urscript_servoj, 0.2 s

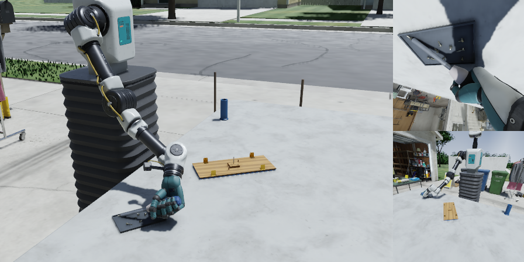R joints 30 11 30 -56 -52 -60, 501 -521 65, 12 -99 1, 24 2 -97, 0, tips 36 63 103, 20 36 70, 5 34 70, -9 31 65, -21 30 63. Torso joints 430. Base. Camera 1030 -1351 692, -40 84 -35, 91 42 -1
servoj([0.5249, 0.1894, 0.5190, -0.9819, -0.9070, -1.0548])
rq_move(255)
set_thumb([0.036, 0.063, 0.103])
set_index([0.020, 0.036, 0.070])
set_middle([0.005, 0.034, 0.070])
set_ring([-0.009, 0.031, 0.065])
set_little([-0.021, 0.030, 0.063])
set_torso([0.430])
set_base([0.000, 0.000, 0.0000])

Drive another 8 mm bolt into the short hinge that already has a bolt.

servoj([0.4857, 0.1914, 0.5897, -0.9454, -0.9073, -1.0973])
set_thumb([0.035, 0.065, 0.102])
set_index([0.021, 0.046, 0.055])
set_middle([0.005, 0.044, 0.061])
set_ring([-0.010, 0.044, 0.054])
set_little([-0.022, 0.039, 0.046])
